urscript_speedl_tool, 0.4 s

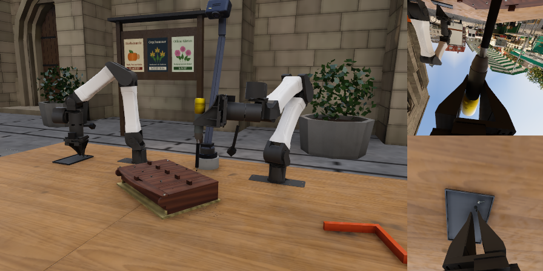R -559 342 1308, -3 100 0, 100 3 -3, 12. L -18 137 915, -99 -5 12, -12 -5 -99, 29. Camera 368, 0 19 98, 100 -1 0

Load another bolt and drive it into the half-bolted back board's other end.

speedl(in_tool([-0.001, 0.006, 0.017, -0.07, 0.00, -0.01]), a=5) # right
rq_move(214) # right
speedl(in_tool([-0.001, 0.000, 0.000, 0.00, 0.00, 0.00]), a=5) # left
rq_move(172) # left
